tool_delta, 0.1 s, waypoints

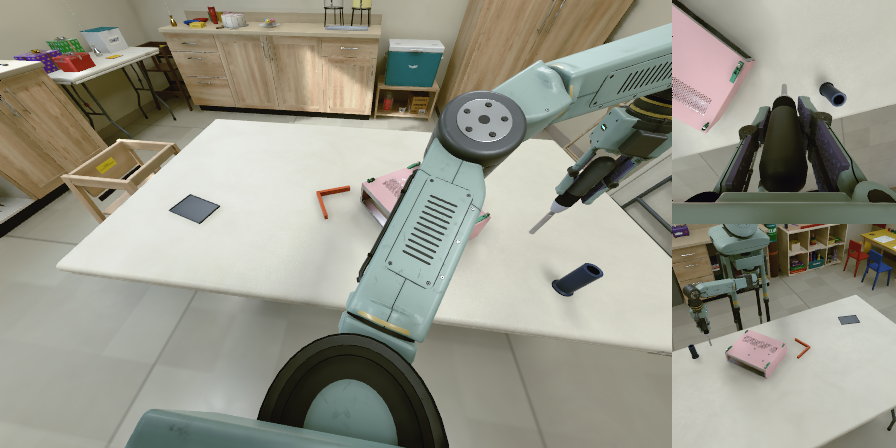R 505 304 365, -1 100 -2, 91 0 -42, 32. Base. Camera 574, 0 75 66, 100 0 0

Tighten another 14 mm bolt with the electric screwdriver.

R510458500500499500468 B500500500
